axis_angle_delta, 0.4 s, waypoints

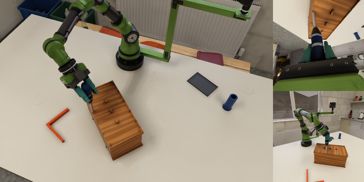R 478 32 294, 16 60 -79, -97 26 1, 38. Camera 871 370 1014, -54 -20 -82, -36 93 1

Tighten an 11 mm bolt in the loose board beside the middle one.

position: 0.0 -0.1 -0.4; rotation: -0.97 -0.25 0.04 0.2; gripper: 2.8
